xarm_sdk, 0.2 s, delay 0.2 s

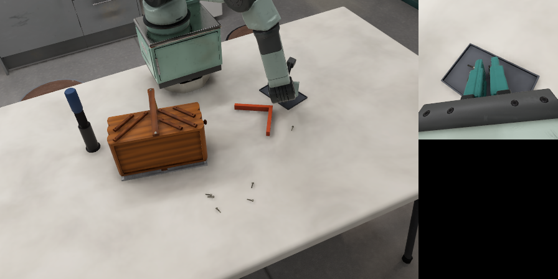R 268 291 30, -66 48 -57, 59 81 0, 13. Camera 1240 -337 920, -67 22 -70, 39 92 -8
arm.set_servo_cartesian([268.1, 290.8, 30.3, 179.9, -55.0, 143.8])
arm.set_gripper_position(117)

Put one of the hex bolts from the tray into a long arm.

arm.set_servo_cartesian([268.8, 291.1, 21.1, 179.9, -54.9, 143.8])
